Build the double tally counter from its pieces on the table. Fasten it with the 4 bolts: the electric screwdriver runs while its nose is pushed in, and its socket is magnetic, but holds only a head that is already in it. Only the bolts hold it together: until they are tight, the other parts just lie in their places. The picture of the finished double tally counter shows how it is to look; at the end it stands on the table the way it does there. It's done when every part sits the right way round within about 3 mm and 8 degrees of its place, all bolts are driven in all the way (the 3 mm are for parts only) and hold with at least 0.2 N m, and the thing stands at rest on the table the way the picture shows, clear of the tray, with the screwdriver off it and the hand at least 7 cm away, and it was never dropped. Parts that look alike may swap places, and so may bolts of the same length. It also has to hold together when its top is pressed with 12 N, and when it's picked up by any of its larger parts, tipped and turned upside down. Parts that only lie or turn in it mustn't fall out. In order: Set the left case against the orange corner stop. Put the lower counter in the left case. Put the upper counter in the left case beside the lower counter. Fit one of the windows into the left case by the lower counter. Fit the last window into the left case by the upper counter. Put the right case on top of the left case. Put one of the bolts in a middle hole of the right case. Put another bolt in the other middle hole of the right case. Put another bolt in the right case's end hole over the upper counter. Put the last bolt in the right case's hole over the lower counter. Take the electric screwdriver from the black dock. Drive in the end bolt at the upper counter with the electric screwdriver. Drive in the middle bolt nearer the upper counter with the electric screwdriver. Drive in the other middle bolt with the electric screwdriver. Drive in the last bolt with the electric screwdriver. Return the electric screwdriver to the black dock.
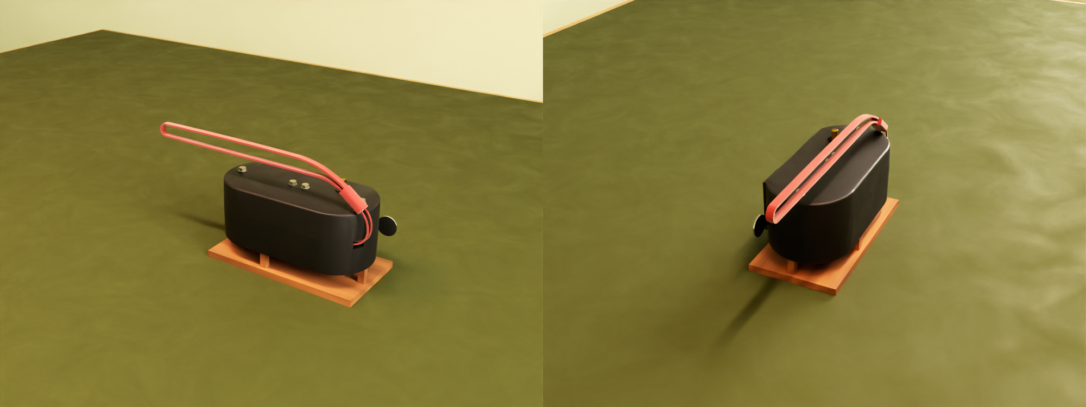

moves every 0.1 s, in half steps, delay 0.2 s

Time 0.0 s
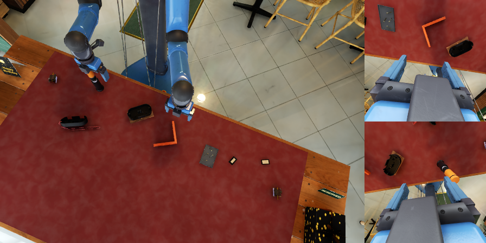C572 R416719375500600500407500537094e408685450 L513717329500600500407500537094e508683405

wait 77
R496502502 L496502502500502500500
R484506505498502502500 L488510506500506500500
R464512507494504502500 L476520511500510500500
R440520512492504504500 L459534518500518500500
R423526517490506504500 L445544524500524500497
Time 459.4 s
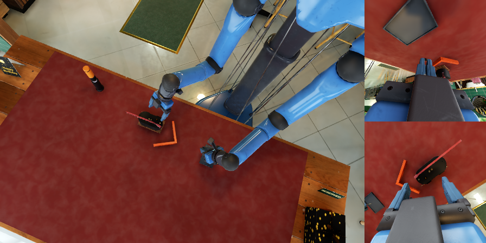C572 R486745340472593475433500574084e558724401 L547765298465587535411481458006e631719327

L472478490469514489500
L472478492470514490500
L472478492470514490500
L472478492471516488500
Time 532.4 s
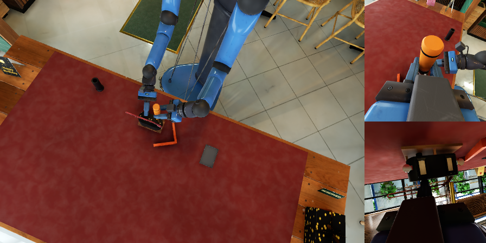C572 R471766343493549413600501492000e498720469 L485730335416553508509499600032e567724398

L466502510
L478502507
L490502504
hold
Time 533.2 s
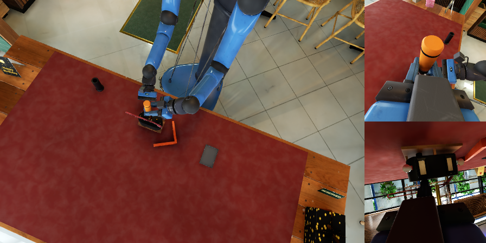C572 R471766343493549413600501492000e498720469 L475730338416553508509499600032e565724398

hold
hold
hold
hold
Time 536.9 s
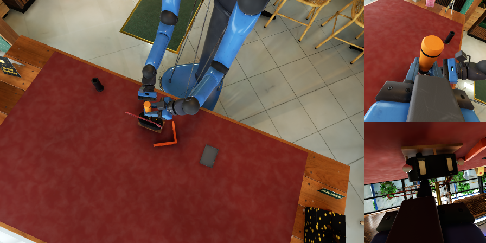C572 R471766343493549413600501492000e498720469 L475731338416553508509499600032e565724398

hold
hold
L499504498
hold
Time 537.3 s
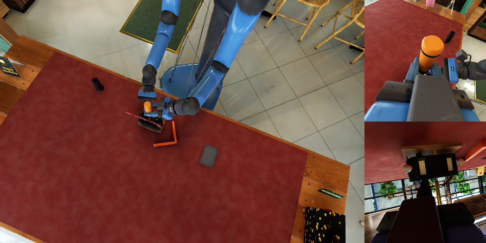C572 R471766343493549413600501492000e498720469 L476732338415553508509499600032e565724398

hold
hold
hold
L499506498
hold
hold
L499506498
hold
L499508498
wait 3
L499506498
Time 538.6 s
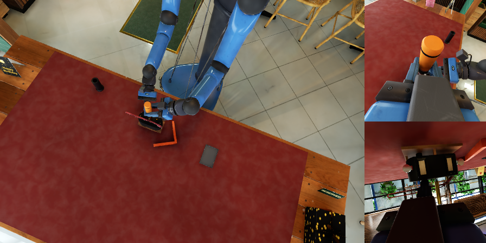C572 R471766343493549413600501492000e498720469 L476733338415552508509499600032e565724399

hold
L500508500
hold
hold
hold
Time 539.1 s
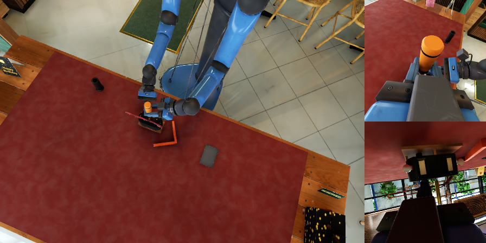C572 R471766343493549413600501492000e498720469 L476733338415552508509500600032e565724399

hold
hold
L497508499
hold
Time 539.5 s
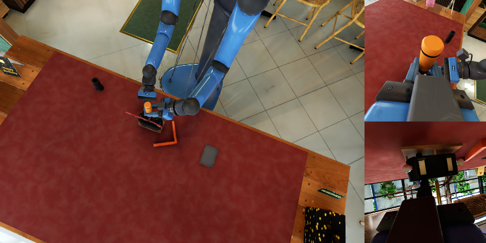C572 R471766343493549413600501492000e498720469 L476733338415552508509500600032e566724399

L499506498
L499506498
hold
L499508498
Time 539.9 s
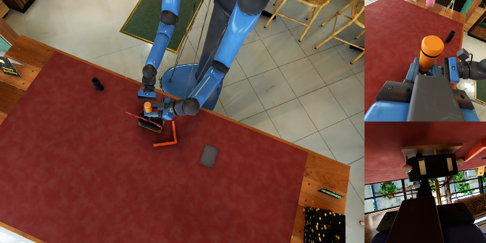C572 R471766343493549413600501492000e498720469 L476733338415552508509500600032e566724399

hold
hold
L497508499
hold
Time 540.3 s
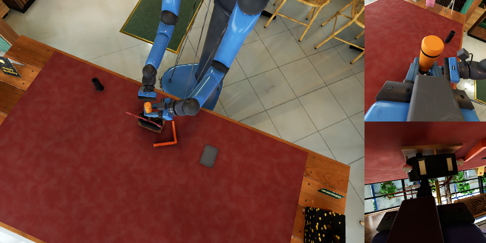C572 R471766343493549413600501492000e498720469 L476733338415552508509499600032e566724399

hold
L499508498
hold
hold
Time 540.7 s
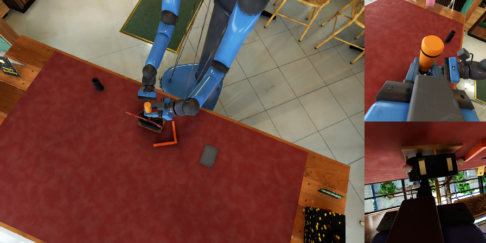C572 R471766343493549413600501492000e498720469 L476734338415552508509500600032e566724399

hold
hold
hold
hold
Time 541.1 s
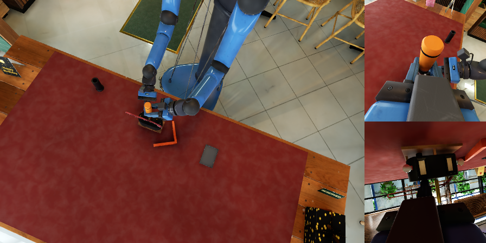C572 R471766343493549413600501492000e498720469 L476734338415552508509499600032e566724399

hold
hold
hold
hold
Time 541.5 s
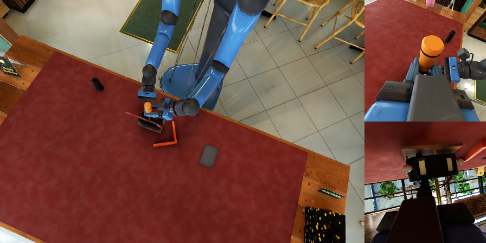C572 R471766343493549413600501492000e498720469 L476734338415552508509499600032e566724399

hold
hold
hold
L499508498
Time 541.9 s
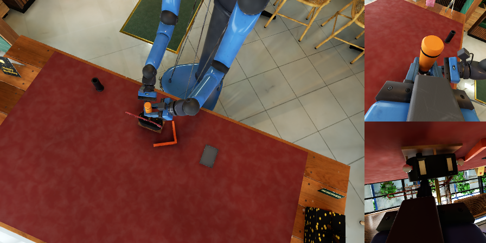C572 R471766343493549413600501492000e498720469 L476734338415552508509499600032e566724399

hold
hold
hold
hold
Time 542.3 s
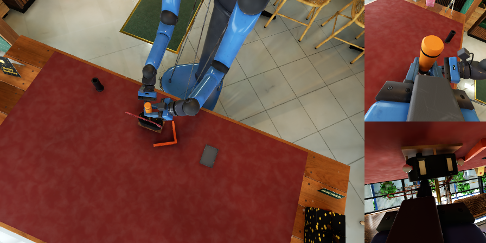C572 R471766343493549413600501492000e498720469 L476734338415552508509499600032e566724399

hold
hold
hold
hold
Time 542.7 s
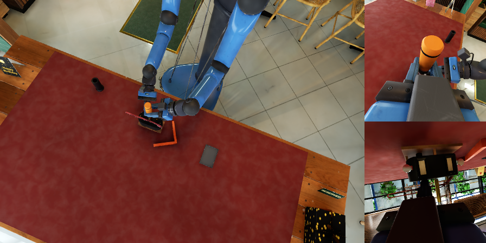C572 R471766343493549413600501492000e498720469 L476734338415552508509499600032e566724399

L497508499
hold
hold
hold
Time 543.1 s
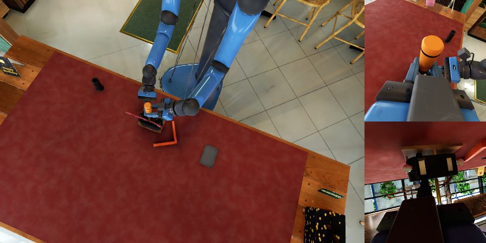C572 R471766343493549413600501492000e498720469 L476734338415552508509499600032e566724399

hold
hold
hold
hold
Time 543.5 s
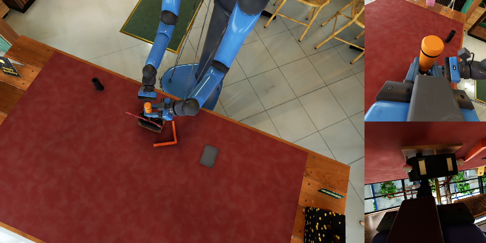C572 R471766343493549413600501492000e498720469 L476734338415553508509499600032e566724399

hold
L499508498
hold
hold
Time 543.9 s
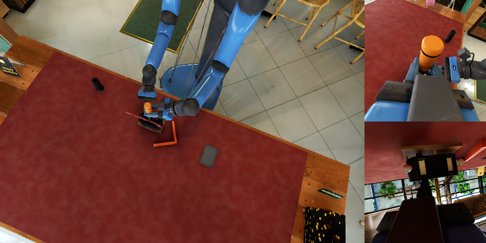C572 R471766343493549413600501492000e498720469 L476734338415553508509499600032e566724399

hold
hold
hold
L499508498
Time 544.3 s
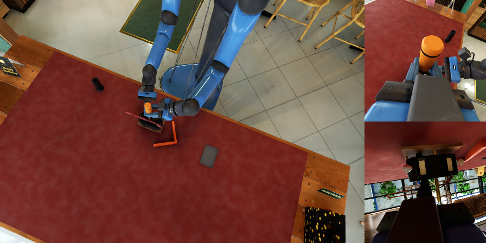C572 R471766343493549413600501492000e498720469 L476735338415552508509499600032e566724399

hold
hold
L498508501
hold
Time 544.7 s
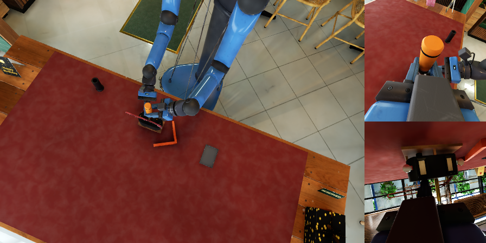C572 R471766343493549413600501492000e498720469 L476735337415552507508499600032e566724399

hold
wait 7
L499506498
L497502499
L497498499501500497500
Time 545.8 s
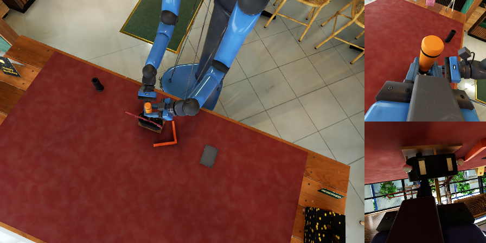C572 R471766343493549413600501492000e498720469 L476735338415552508509500600032e566724399

L497492499
L499486498
L499476498
L497476499502500499500
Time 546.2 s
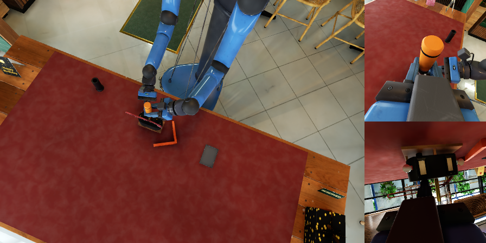C572 R471766343493549413600501492000e498720469 L475734338416553508509500600032e566724399

L491484501
L487492501
L486498504
L490502504
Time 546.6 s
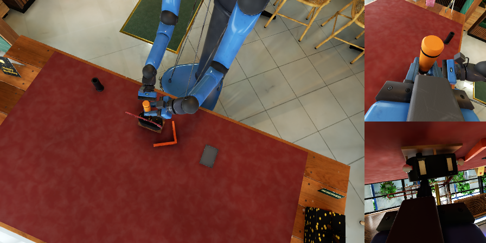C572 R471766343493549413600501492000e498720469 L474730338416554508509499600032e564723397

L496504500
hold
hold
hold
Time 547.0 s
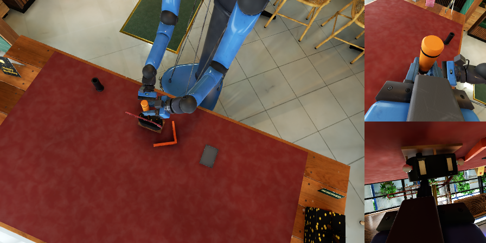C572 R471766343493549413600501492000e498720469 L473730339416554508509499600032e564723397

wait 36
L499500498
L499502498
L498506497
L498508497
L499506498
L499506498
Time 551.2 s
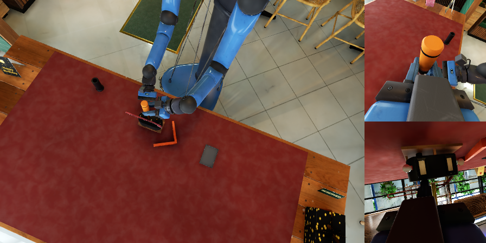C572 R471766343493549413600501492000e498720469 L472731338416554508509499600032e564723397

L500504500
L500504500
hold
hold
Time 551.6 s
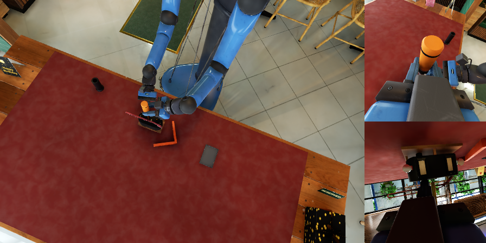C572 R471766343493549413600501492000e498720469 L472732338416553508509499600032e564723397

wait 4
L499506498
L499508498
hold
hold
L497508499
hold
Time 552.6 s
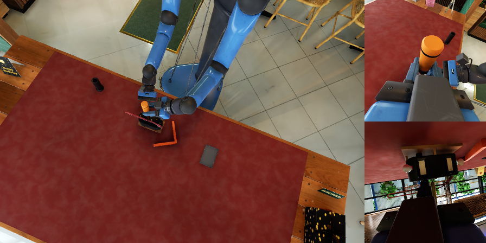C572 R471766343493549413600501492000e498720469 L473732338416553508509499600032e564723398

hold
L500508500
hold
L499506498
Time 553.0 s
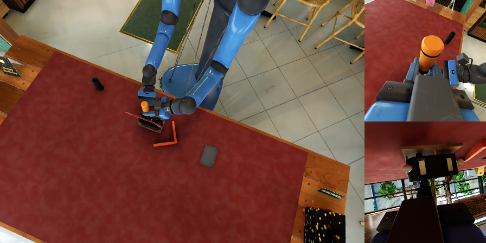C572 R471766343493549413600501492000e498720469 L472733338416553508509499600032e564723398

L499508498
hold
hold
L499508498
hold
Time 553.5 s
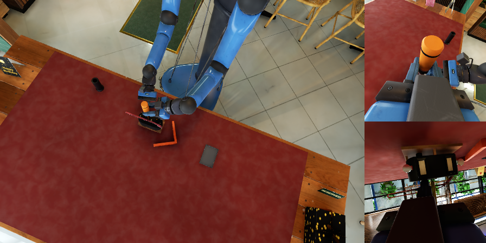C572 R471766343493549413600501492000e498720469 L472733338416553508509499600032e564723398

L499508498
hold
hold
L499510498
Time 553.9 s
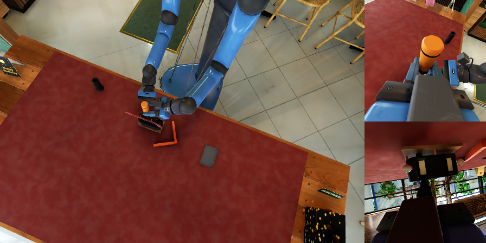C572 R471766343493549413600501492000e498720469 L472733338416553508509499600032e564723398

hold
hold
hold
hold
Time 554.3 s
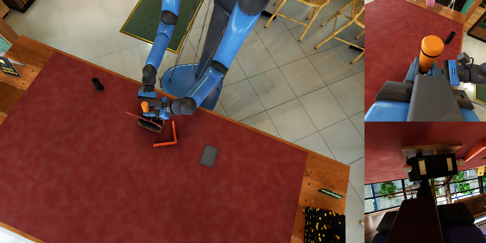C572 R471766343493549413600501492000e498720469 L472733338416553508509499600032e564723398

L499510498
hold
hold
hold
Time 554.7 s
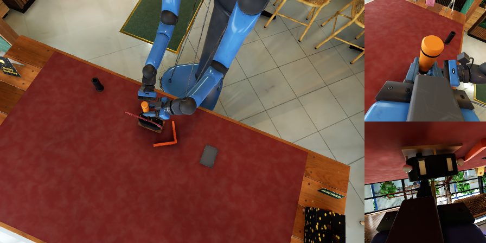C572 R471766343493549413600501492000e498720469 L472734338416553508509499600032e564723398

hold
hold
hold
hold
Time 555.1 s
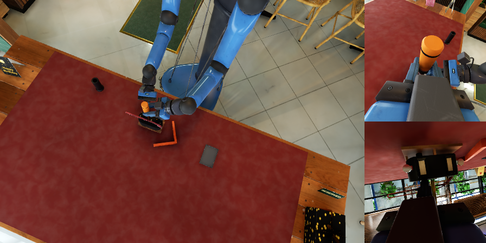C572 R471766343493549413600501492000e498720469 L473734338416553508509499600032e564723398

hold
L499510498
hold
hold
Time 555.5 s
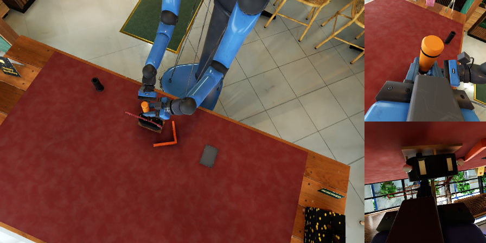C572 R471766343493549413600501492000e498720469 L473734338416553508509499600032e564723398

hold
hold
hold
hold
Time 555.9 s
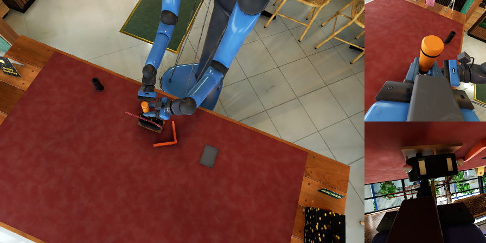C572 R471766343493549413600501492000e498720469 L473734338416553508509499600032e564723398

hold
hold
hold
L497510499
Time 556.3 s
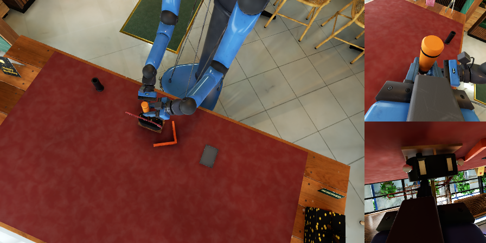C572 R471766343493549413600501492000e498720469 L473734338416553508509499600032e564724398

hold
L499508498
hold
hold
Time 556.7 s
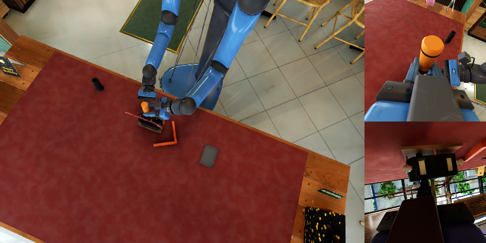C572 R471766343493549413600501492000e498720469 L472734338416553508509499600032e564724398

hold
hold
hold
L499510498
